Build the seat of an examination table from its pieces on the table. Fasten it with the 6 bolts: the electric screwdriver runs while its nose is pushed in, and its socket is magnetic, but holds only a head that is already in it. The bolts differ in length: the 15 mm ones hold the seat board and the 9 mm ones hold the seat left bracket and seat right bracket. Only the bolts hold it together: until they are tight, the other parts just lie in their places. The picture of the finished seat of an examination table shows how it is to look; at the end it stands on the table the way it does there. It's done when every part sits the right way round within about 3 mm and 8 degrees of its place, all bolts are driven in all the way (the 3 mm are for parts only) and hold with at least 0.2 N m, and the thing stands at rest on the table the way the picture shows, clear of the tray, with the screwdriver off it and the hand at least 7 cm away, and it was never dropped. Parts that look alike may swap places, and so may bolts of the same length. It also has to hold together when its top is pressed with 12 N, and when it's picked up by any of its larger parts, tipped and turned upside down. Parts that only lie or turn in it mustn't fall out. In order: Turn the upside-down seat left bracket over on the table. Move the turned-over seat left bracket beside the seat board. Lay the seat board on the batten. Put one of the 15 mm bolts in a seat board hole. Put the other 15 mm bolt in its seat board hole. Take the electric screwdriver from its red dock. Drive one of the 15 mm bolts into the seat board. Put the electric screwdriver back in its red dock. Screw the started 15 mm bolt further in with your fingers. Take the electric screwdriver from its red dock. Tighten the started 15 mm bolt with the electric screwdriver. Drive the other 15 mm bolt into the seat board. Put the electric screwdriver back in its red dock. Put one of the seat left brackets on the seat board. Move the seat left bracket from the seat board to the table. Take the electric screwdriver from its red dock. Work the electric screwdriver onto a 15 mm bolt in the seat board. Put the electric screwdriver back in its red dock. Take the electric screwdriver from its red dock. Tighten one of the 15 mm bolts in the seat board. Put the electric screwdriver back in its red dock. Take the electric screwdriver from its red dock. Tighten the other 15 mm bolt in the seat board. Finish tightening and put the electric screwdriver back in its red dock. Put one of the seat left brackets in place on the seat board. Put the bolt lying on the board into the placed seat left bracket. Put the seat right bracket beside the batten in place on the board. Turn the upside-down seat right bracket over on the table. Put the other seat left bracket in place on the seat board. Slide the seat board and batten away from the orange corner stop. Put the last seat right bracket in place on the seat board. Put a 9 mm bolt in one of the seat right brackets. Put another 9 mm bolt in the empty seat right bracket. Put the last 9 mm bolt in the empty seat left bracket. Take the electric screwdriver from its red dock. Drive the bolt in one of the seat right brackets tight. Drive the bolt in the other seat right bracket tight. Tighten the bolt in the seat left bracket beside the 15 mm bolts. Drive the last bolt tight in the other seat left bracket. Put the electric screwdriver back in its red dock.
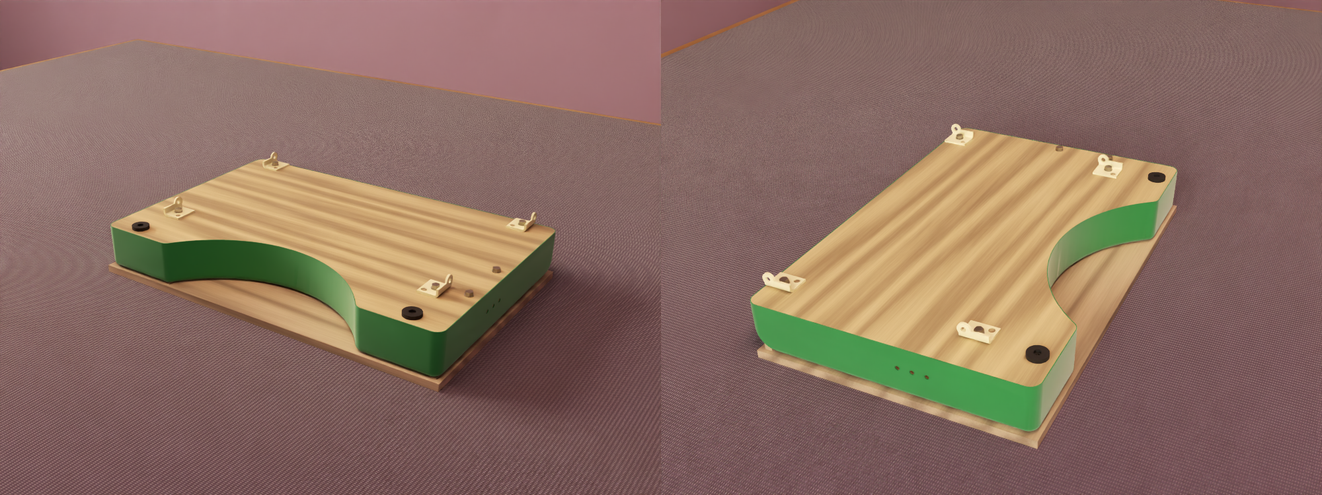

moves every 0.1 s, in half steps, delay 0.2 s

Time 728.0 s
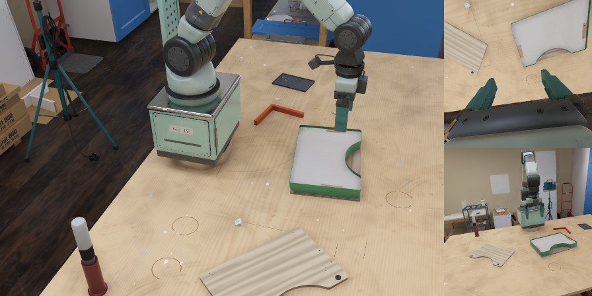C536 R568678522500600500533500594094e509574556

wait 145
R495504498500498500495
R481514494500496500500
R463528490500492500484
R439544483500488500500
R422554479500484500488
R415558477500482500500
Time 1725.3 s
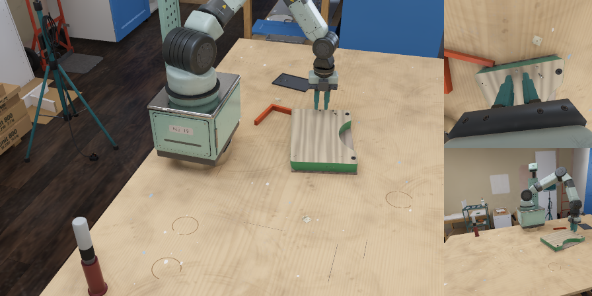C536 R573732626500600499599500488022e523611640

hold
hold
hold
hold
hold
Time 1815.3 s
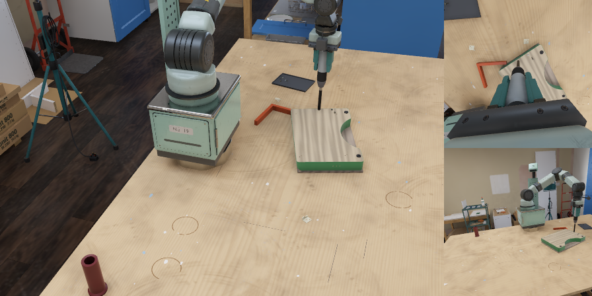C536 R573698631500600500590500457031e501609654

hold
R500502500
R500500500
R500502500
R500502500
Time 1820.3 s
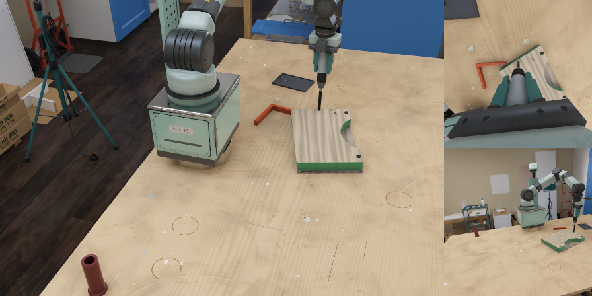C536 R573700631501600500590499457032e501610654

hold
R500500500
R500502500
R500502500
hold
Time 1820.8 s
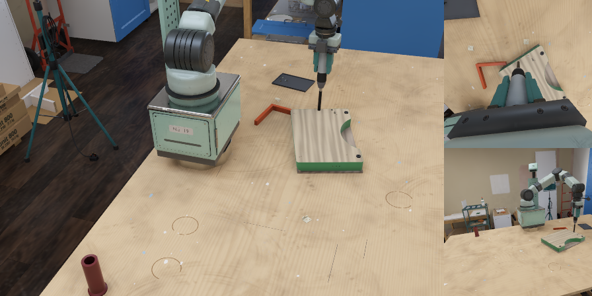C536 R573700631500600501590500457031e502610654

R500500500
hold
hold
hold
hold
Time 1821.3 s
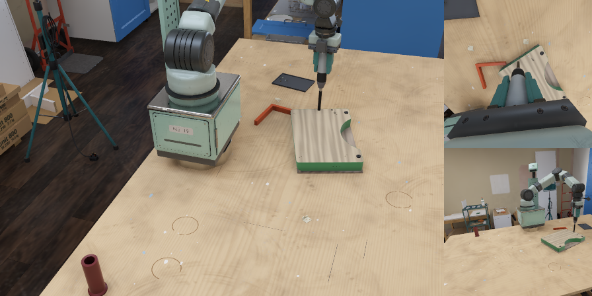C536 R573700631501600500590499457031e501610654

hold
hold
hold
hold
hold
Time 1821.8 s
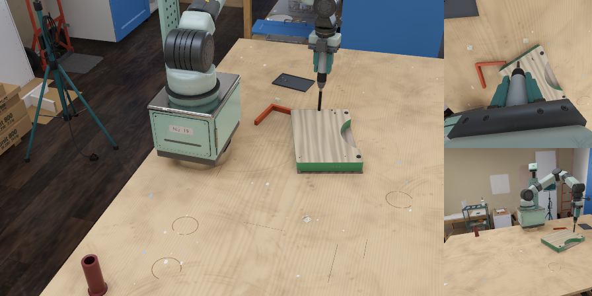C536 R573700631501600499590499457031e501610654

R500502500
R498500501
hold
hold
R500502500
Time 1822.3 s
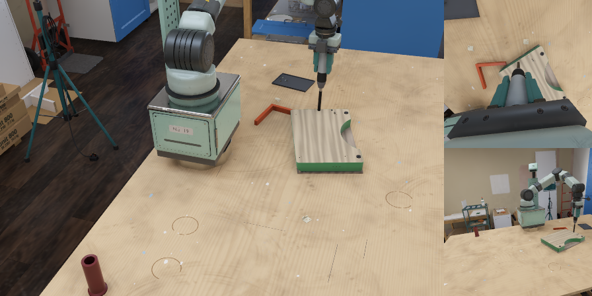C536 R573700631501600500590499457032e501610654

R500500500
hold
R500502500
hold
R500500500
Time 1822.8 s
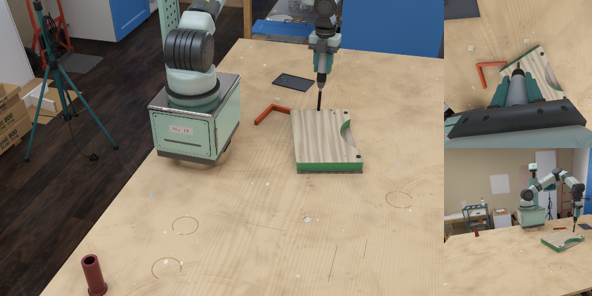C536 R573700631500600500590500457031e501610654

hold
hold
hold
hold
hold
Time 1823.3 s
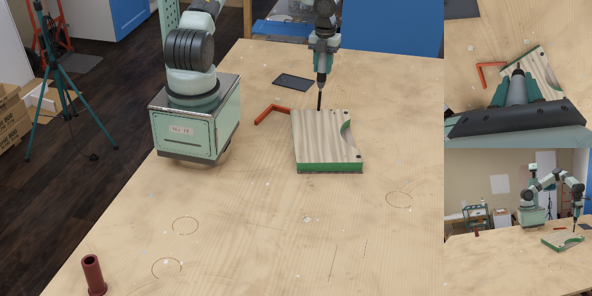C536 R573700631500600500590500457031e501610654

hold
hold
R500502500
R500500500
hold
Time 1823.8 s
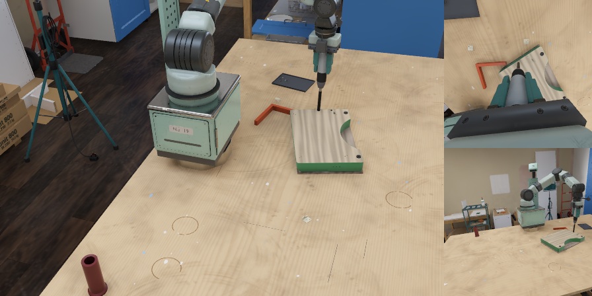C536 R573700631500600500590500457032e501610654

hold
hold
R500500500
hold
hold
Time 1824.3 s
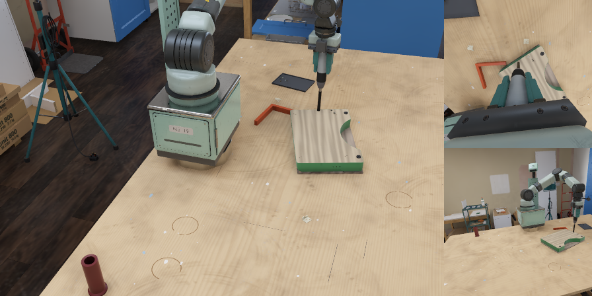C536 R573700631500600499590500457031e501610654

hold
hold
hold
hold
hold
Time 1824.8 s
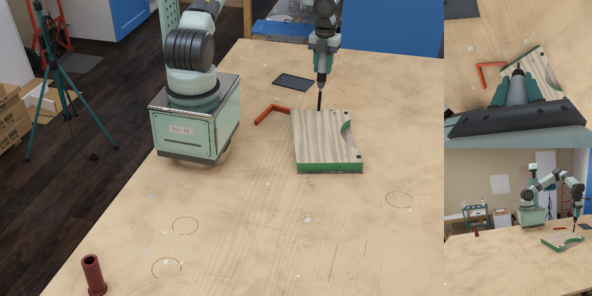C536 R573700631501600500590500457032e501610654

hold
hold
hold
hold
R500502500
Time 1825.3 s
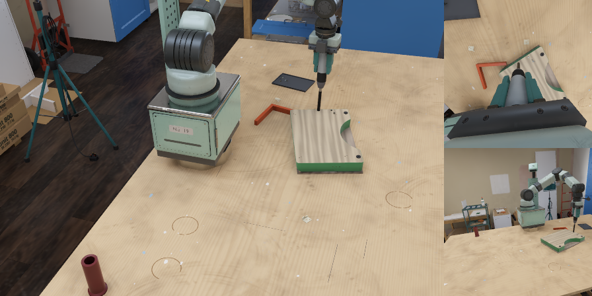C536 R573700631500600501590500457031e501610654

R500500500
hold
R500502500
R500500500e499506504
R500500500
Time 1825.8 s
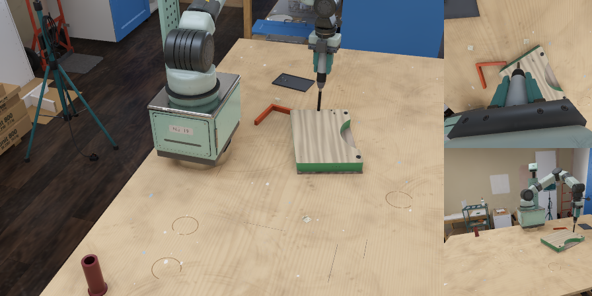C536 R573700631501600501590500457031e501610654

hold
R500500500
R499500496
R498496494
R497496492
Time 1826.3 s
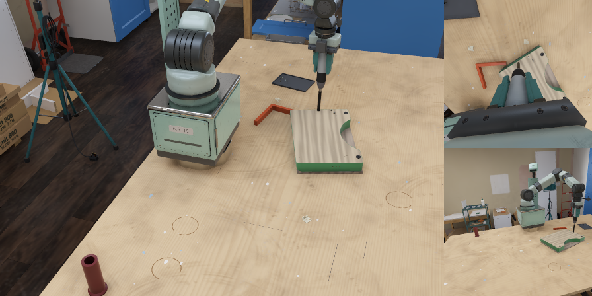C536 R573700631500600500590500457031e501611654

R497498492
R497498491
R497500492
R497500492
R496502495
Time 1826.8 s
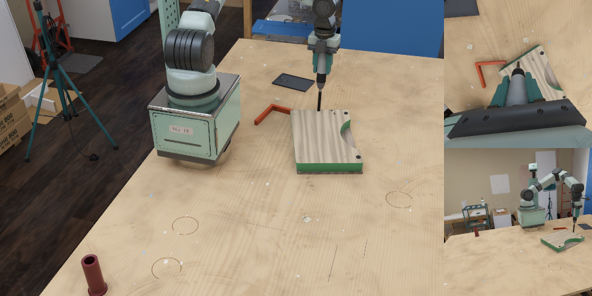C536 R572700629500600500590500457032e501610654

R498502494
hold
R499502498
R500504500
R500504500
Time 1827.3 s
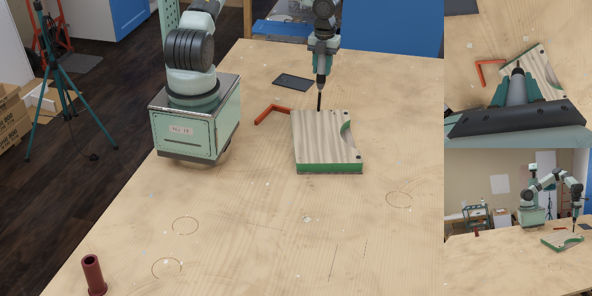C536 R572700628500600500590500457032e501610653

hold
R500504500
hold
hold
R499504503
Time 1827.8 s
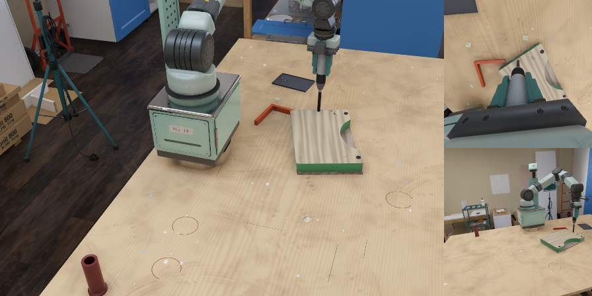C536 R572700628500600499590500457032e501610654

hold
hold
hold
R500506500
R500502500
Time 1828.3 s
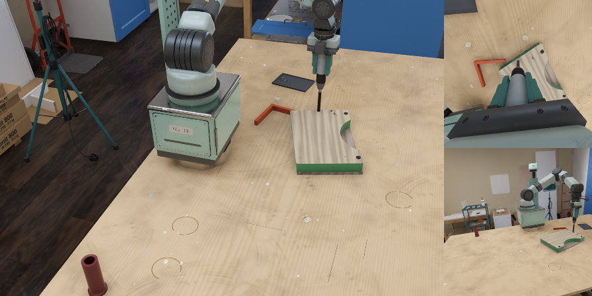C536 R572700628501600499590499457032e501610654

hold
R498504501
R498504501
hold
hold
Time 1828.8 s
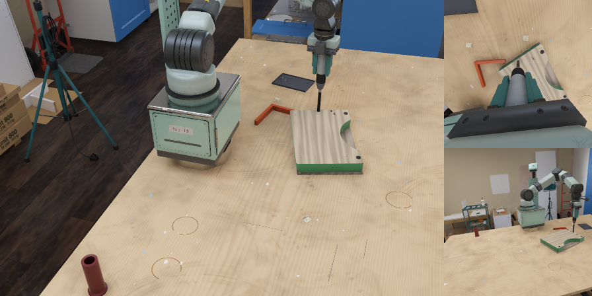C536 R572701628500600500590499457031e501610654

hold
hold
hold
hold
hold
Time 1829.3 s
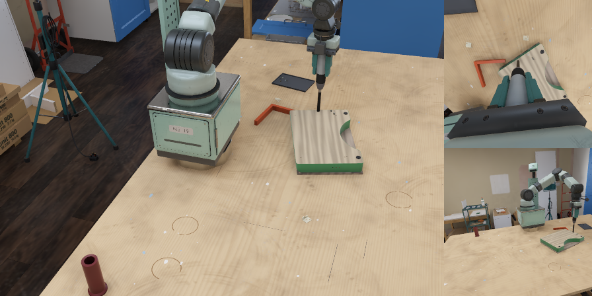C536 R572701628500600500590500457032e501610654

hold
hold
R500500500
hold
hold
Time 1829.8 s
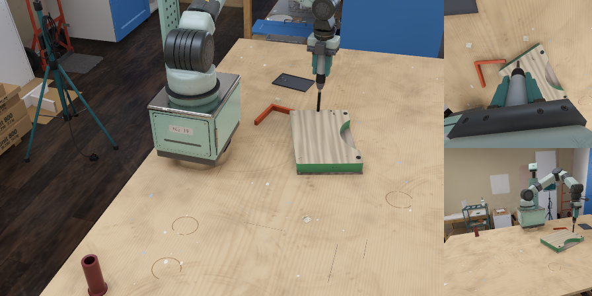C536 R572701628500600500590500457031e501610654

hold
R500502500
hold
R500500500
hold
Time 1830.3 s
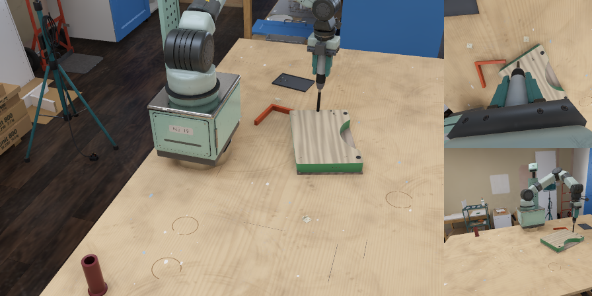C536 R572701628500600501590500457031e502610653

hold
R500502500
R500500500
hold
hold
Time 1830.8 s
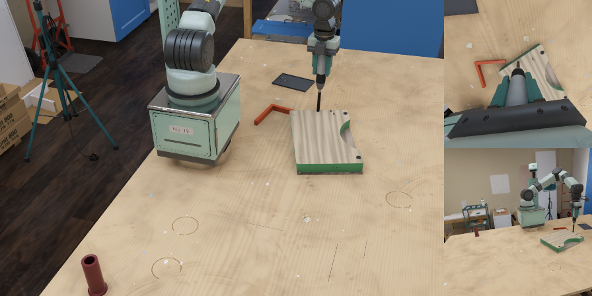C536 R572701628501600501590500457031e501610653

hold
hold
hold
hold
hold
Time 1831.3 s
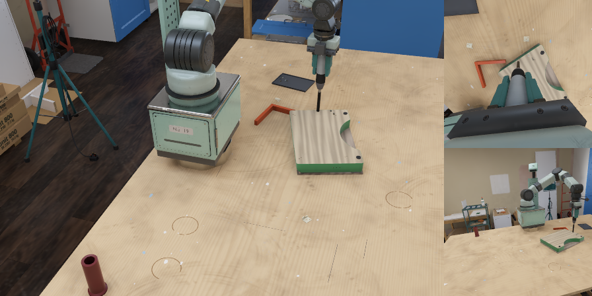C536 R572701628500600501590500457031e501610653

hold
hold
hold
hold
hold
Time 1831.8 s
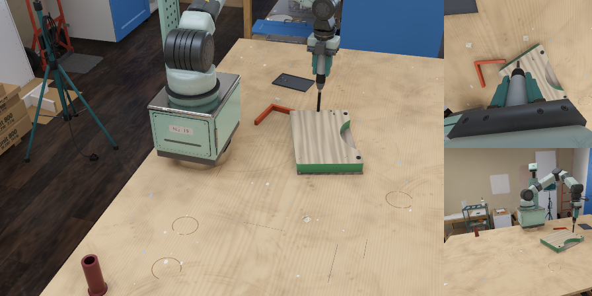C536 R572701628500600500590500457031e501610654

hold
hold
hold
hold
hold
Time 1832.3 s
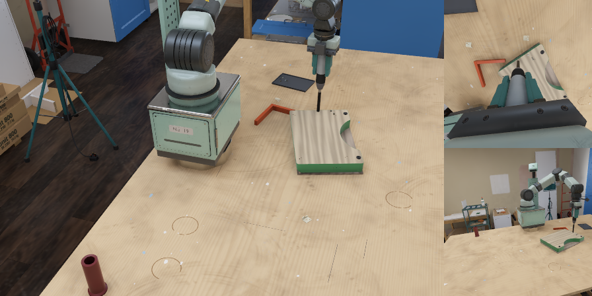C536 R572701628500600500590500457031e501610654

hold
hold
R500502500
R500500500
hold
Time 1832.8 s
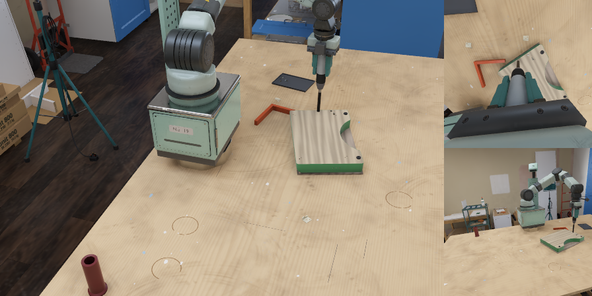C536 R572701628501600500590499457031e501610654

R500498500
hold
hold
hold
hold
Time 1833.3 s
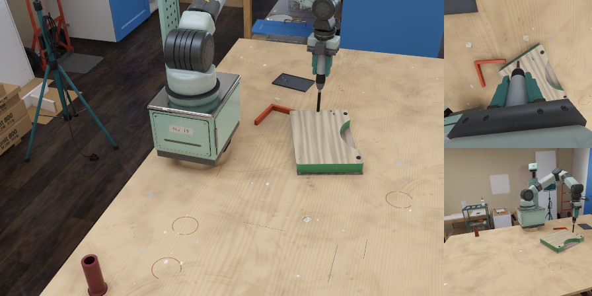C536 R572701628500600501590500457031e501610653

hold
hold
hold
hold
hold
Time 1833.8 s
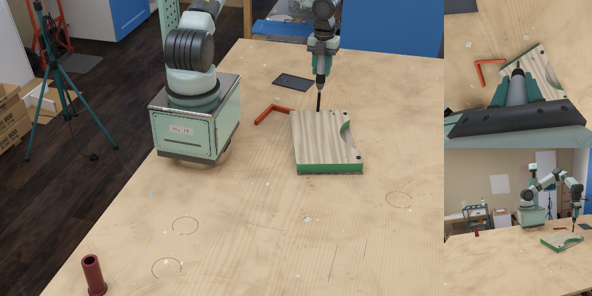C536 R572701628500600500590500457031e501610653

hold
hold
hold
hold
R500502500
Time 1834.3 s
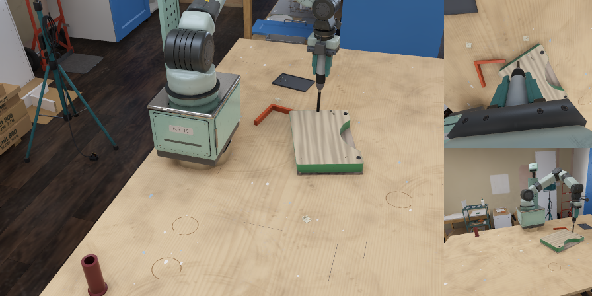C536 R572701628500600500590500457032e501610654

R499502498
hold
hold
R499504498
R499506498
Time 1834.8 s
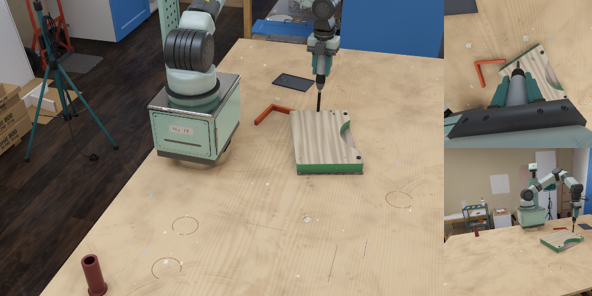C536 R572701628500600501590500457032e501610653

R499504496
hold
hold
R499504498
R499504498
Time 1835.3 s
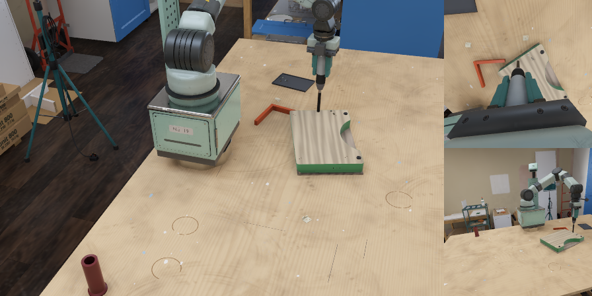C536 R572701628501600500590500457031e501610653

R497506499
R498504501
hold
hold
R499504498
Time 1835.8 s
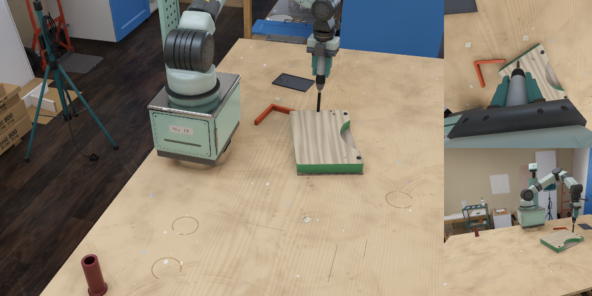C536 R572701628501600500590499457031e501610654

R499506498
hold
R500504500
hold
hold
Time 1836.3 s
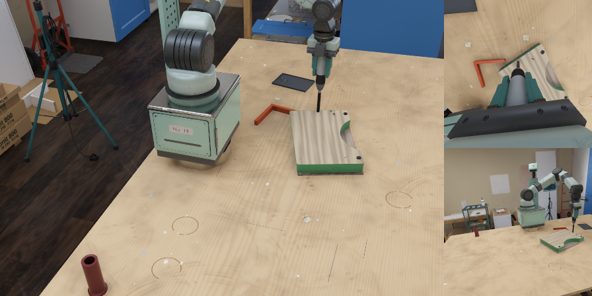C536 R572702628501600501590500457032e502610653

hold
hold
hold
hold
R498504501
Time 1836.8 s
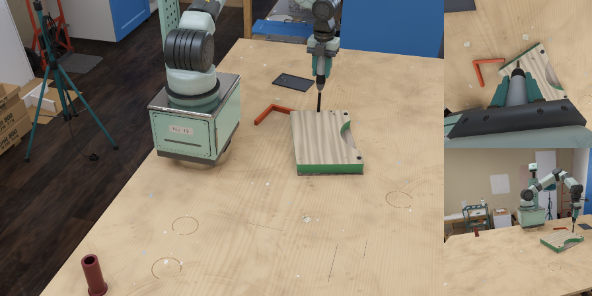C536 R572702627501600500590499457032e502610653

hold
R498500501
hold
hold
hold
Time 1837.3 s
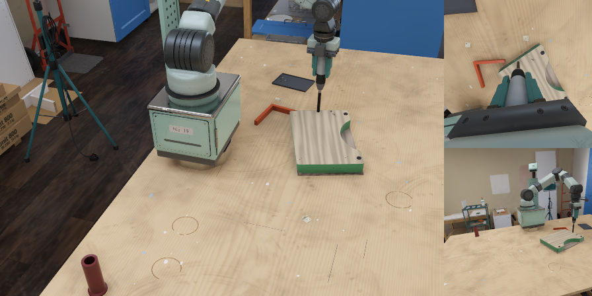C536 R572702628501600501590500457031e502610653

hold
hold
R500504500
hold
hold
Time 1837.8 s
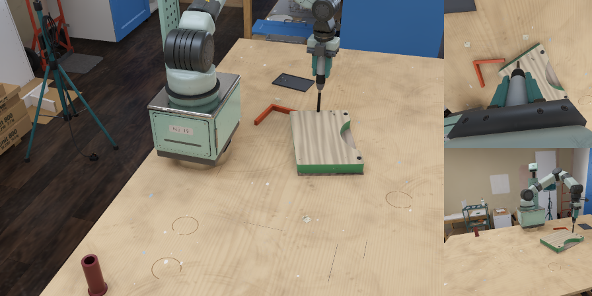C536 R572702627500600500590500457032e502610653

R498500501
hold
R500504500
hold
R500500500
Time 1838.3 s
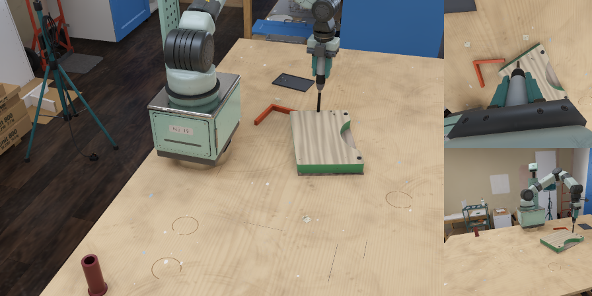C536 R572702627500600500590499457031e502610653

hold
hold
hold
hold
hold
